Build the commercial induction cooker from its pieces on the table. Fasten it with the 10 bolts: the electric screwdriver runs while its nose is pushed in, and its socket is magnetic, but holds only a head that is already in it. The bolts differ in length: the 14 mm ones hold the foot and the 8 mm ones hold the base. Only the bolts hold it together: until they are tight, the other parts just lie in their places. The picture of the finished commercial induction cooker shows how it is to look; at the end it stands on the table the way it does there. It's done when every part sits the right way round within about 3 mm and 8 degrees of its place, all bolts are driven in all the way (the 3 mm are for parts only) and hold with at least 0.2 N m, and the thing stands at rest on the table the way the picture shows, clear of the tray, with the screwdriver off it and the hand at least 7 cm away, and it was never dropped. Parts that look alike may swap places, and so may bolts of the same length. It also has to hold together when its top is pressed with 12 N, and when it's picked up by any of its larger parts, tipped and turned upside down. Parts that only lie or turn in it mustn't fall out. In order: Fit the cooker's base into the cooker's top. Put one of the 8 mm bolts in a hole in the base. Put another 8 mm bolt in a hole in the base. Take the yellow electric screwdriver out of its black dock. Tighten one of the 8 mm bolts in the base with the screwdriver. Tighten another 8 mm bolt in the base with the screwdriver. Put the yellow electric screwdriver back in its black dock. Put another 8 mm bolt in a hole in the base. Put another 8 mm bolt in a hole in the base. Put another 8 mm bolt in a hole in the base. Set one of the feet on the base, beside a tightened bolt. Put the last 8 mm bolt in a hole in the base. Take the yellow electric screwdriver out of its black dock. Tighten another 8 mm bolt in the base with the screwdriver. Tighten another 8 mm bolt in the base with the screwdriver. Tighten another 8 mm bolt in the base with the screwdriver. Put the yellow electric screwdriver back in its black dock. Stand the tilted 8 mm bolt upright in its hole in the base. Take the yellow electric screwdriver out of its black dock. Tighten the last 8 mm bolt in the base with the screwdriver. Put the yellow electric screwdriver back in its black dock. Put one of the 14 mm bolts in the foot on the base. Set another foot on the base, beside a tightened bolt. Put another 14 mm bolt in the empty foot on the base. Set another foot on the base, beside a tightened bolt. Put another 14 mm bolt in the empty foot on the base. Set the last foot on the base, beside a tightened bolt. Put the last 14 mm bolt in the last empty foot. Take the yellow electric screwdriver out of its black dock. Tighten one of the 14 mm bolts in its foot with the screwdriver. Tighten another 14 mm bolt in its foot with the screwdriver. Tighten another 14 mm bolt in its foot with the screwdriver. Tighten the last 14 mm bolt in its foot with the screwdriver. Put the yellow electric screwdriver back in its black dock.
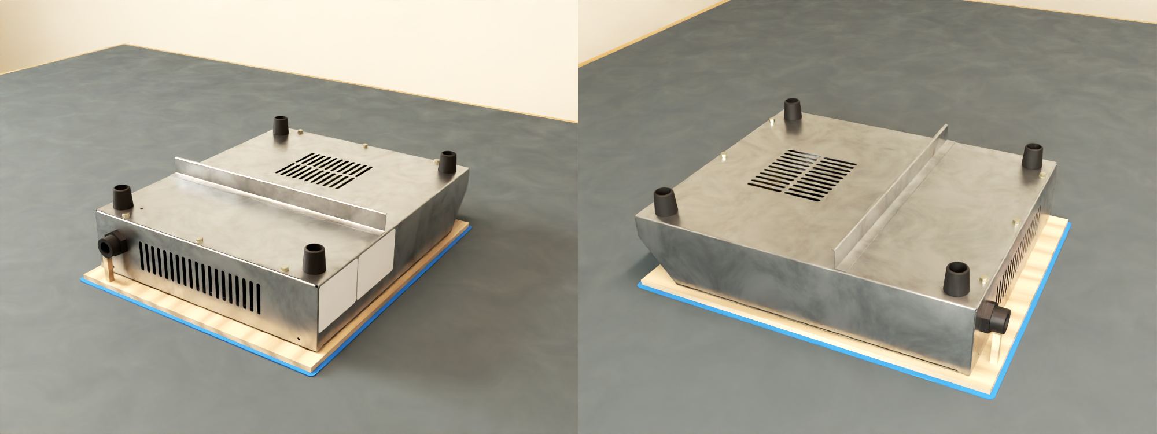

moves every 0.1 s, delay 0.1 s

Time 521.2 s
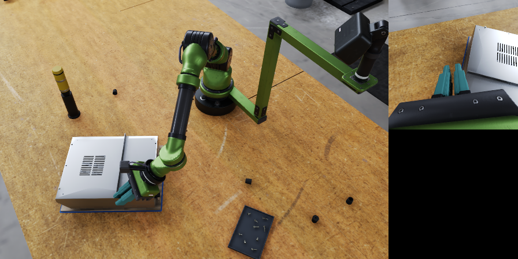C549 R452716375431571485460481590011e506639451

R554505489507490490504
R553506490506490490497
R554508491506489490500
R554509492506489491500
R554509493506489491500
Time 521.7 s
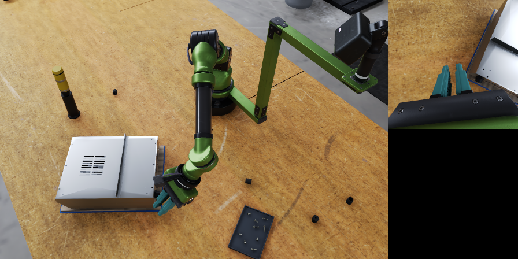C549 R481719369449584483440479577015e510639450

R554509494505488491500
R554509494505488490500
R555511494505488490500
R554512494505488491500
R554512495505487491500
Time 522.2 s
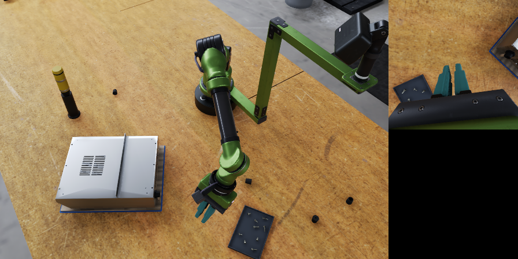C549 R511724366468593483421484560012e514642446

R553512495504487490500
R552513496503487490500
R548513497503488491500
R541511498503489493500
R532508498502491494500
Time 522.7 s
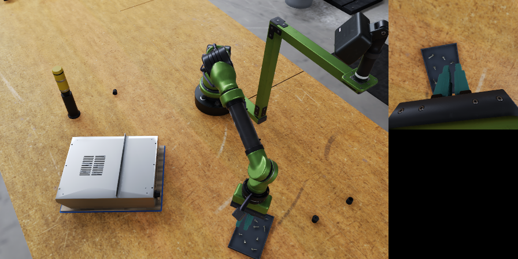C549 R539731364488598486408494538012e519649441

R521505498501494496500
R512503499500497498500
R505501499500499499500
hold
hold
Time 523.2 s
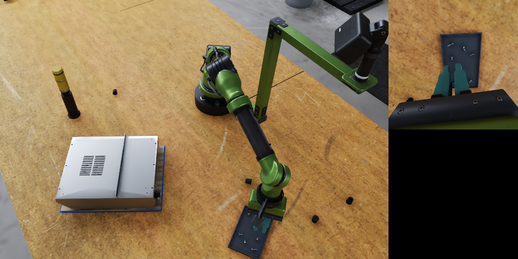C549 R550734363496599487404500529012e521653438

hold
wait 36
R499502499
R498505496
R497509491
R496514486
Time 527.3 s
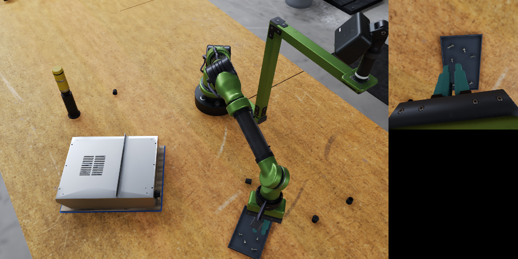C549 R549735362496599487404500529012e521654438

R496517485
R497516488
R498513492
R499509496
R500506498
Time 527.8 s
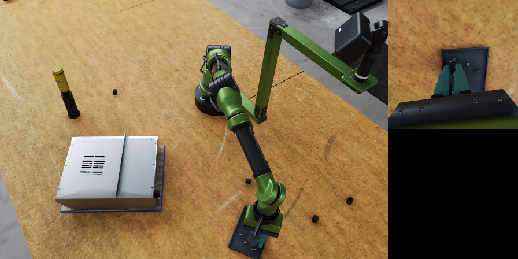C549 R547743356496599487404500529012e523663433

R500503500
hold
hold
R501500500
hold
R500501500
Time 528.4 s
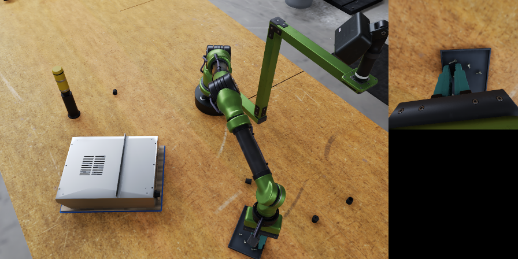C549 R547744356496599487404500529012e523664433

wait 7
R500500500500500500488
hold
hold
hold
hold
hold
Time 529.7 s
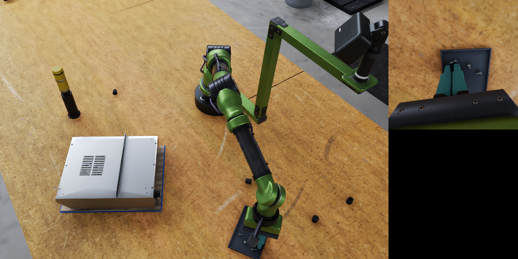C549 R547744356496599487404500529006e523664433

hold
hold
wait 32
R500499500
R500496500
R500492500
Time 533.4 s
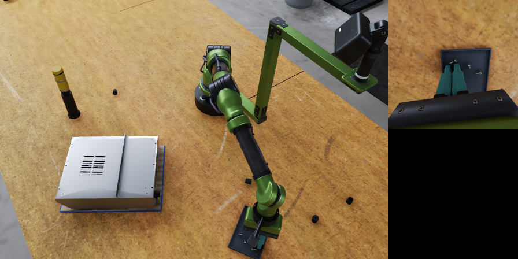C549 R547744356496599487404500529006e523664433

R500490500
R498490501499501501500
R495490503499501503500
R488490506498503505500
R482490509496505508500e495481509
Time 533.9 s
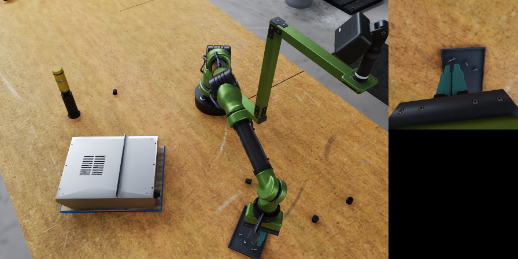C549 R546739356494599486405498530006e523660434

R473489512494508512500
R465488515492510515500
R459486517490512518500
R455485519488514519500e505473519
R453484520487514519500e502478517
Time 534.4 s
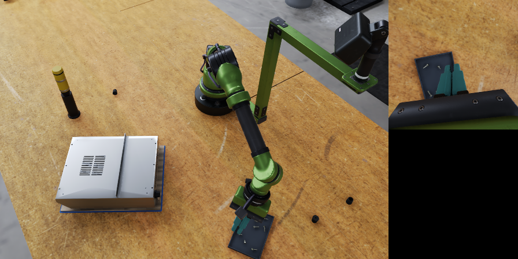C549 R530733363468592476413482546006e523646442

R453485521486514519500e499483515
R452485522484514519500
R451485523483514519500e498489511
R452486523482512517500
R453488524481511517500e497496504
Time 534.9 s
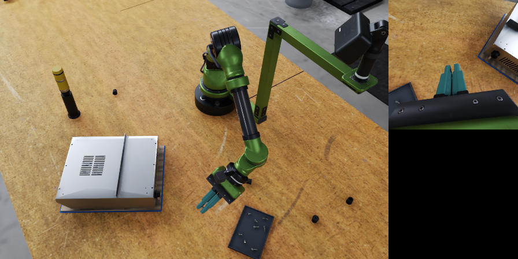C549 R502724376430562465439473575006e522636451

R454489524480510516500e495500500
R455491524480509515500
R458493523481507514500
R462494521482506512500
R469498517485504510500
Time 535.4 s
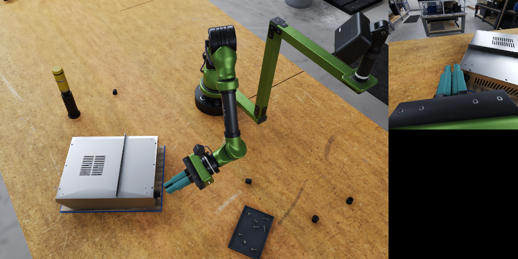C549 R480719387413530461456488589006e521636451

R478502512490503507500
R488506507494502504500
R494509504497501502500
R498509501
R499506500
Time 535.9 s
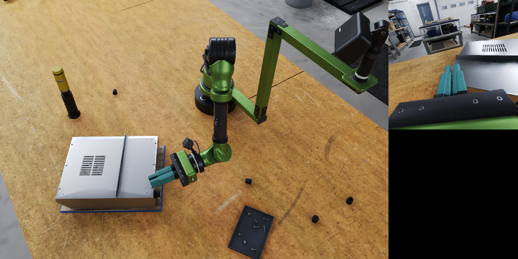C549 R469721393408513462461499592006e521643445

R500503500
R500501500
hold
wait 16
R500501500
R501502499
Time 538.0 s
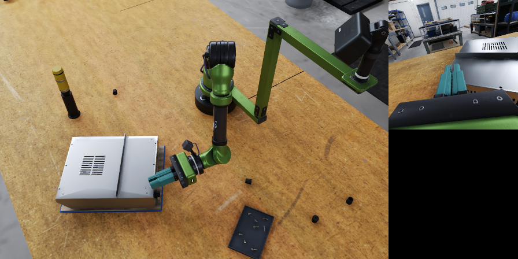C549 R469723393408513462461499592006e521643445

R501502499
hold
R500502500
R500503500
R500503500
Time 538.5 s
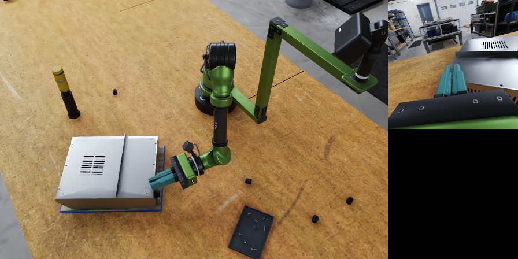C549 R469724393408513462461499592006e521644444

R500502500
hold
R500501500
hold
hold
hold
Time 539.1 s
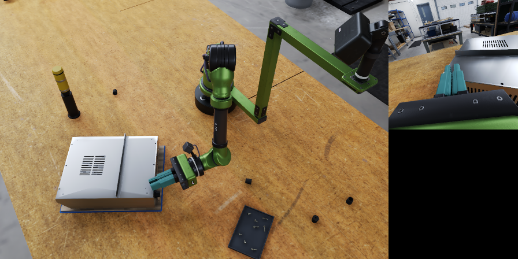C549 R469725393408513462461499592006e521645443

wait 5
R500501500
R500502500
R500503500
hold
R500502500
R499501500
hold
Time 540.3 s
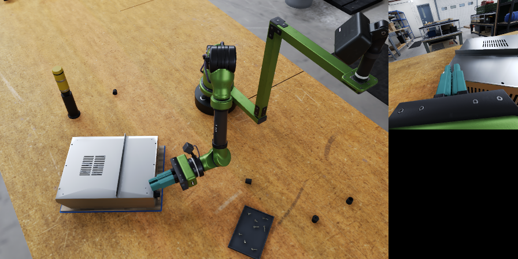C549 R469725393408512462461499592006e521645443

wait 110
R499501500500500500514
R499501500500500500505
hold
hold
R500500500
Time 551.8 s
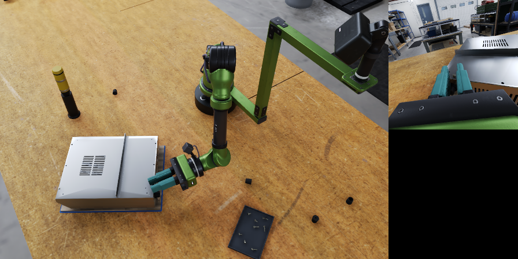C549 R469725393408512462461499592020e521646443

hold
hold
R501498500
R501496500
R500493500
R499490501
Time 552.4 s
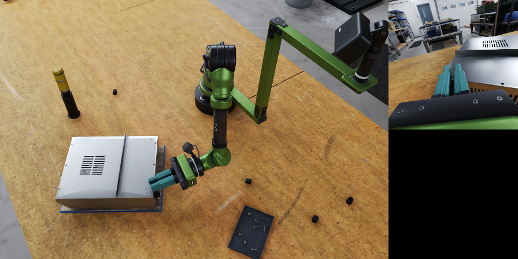C549 R469724393408512462461499592011e521645443

R497489503500501500500e495491508
R494489505500502499500
R489490510500502499500
R484490516500503498508
R476488522500505497500
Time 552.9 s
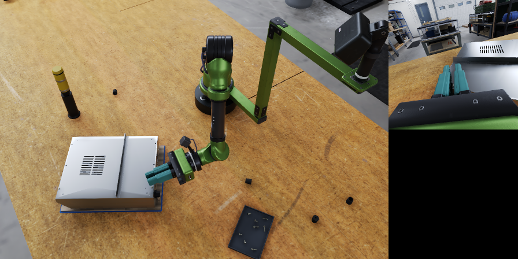C549 R466719395408514464463500593011e519640447

R470487527500507496522
R466486532500508496500
R464486535500508496519
R464488537500508495500
R465489539500509495514
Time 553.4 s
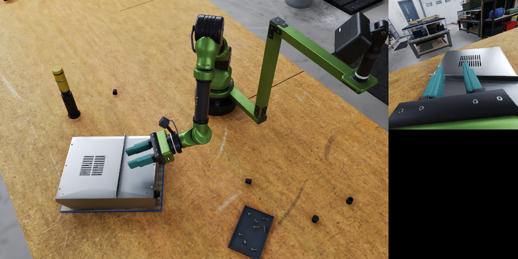C549 R448711412405521476476502597047e511629461

R465490540500510495500
R466491541500510495500
R467492543500509496500
R467493545500510496500
R468496544500510496500
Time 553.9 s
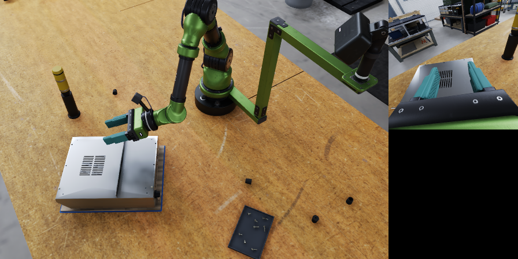C549 R431707432405529492492503600061e507624472

R469497543500510496504
R470497544500510496500
R470497545500510496500
R470498546501510496500
R470499546501510497497
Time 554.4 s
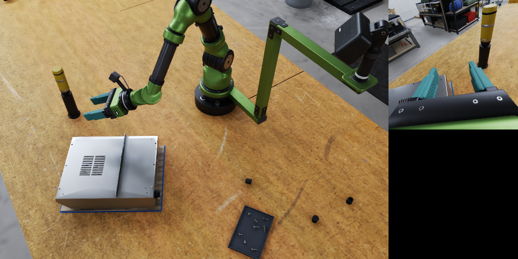C549 R414705457407536509511503599065e502621480

R472500542501510498500
R475501538501509498500
R478502532501507498500
R480503526500505499500
R483504518500504500500
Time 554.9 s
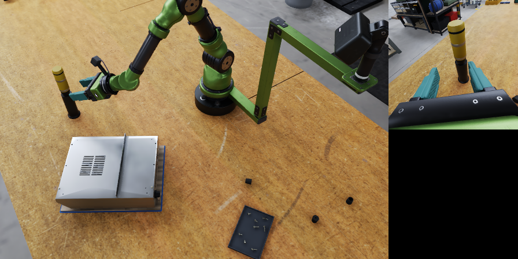C549 R398705480412540526529500596062e494623482

R486504512
R489503506
R493503503
R497502501
hold
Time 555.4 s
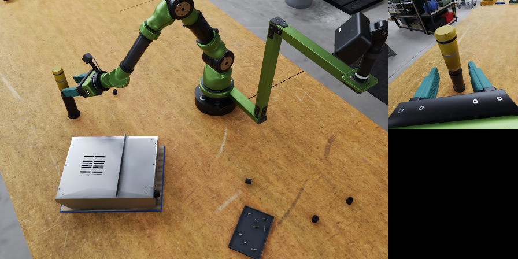C549 R392707484413540529531500595062e491625481

hold
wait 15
R499500500
R497501501
R494503503
R488505505
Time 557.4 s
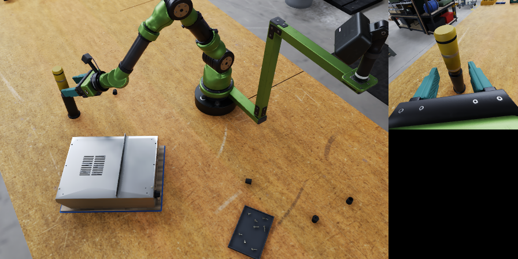C549 R391708485413540529531500595062e490626481

R484506506
R484507505
R487506504
R492504502
R496502501
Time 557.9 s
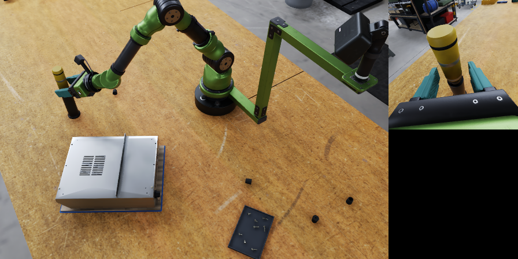C549 R383711487413540529531500595062e484630480

hold
hold
R500500500500500500460
R500500500500500499460
R500500500500500499460
hold
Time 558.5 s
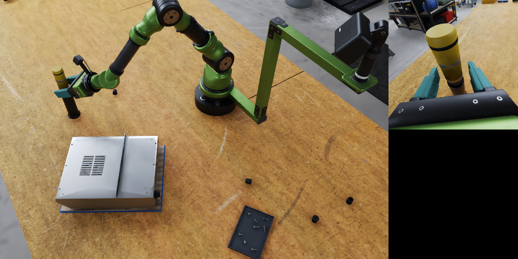C549 R383711487413541529531500595059e483630480

R500500500500500501460
R500500500500500501462
R500500500500500500500
R500496500
R501492500
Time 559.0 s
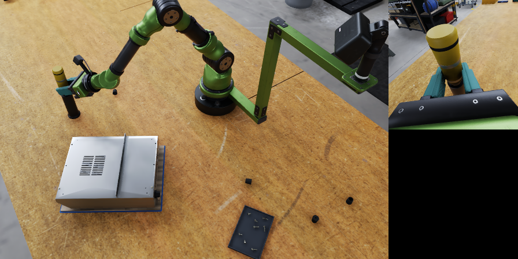C549 R382711487413541528531500595036e483630480

R501488500
R500487500
R499491500
hold
R500499500
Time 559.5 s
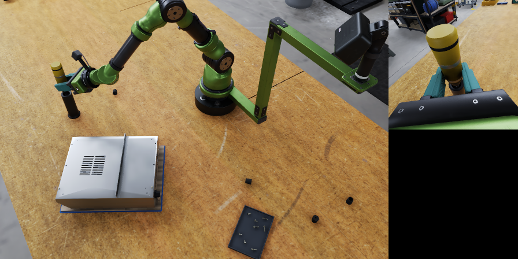C549 R383707487413541528531500595036e486628482

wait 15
R500495499
R500490499
R500483500
R500477500
R500472500
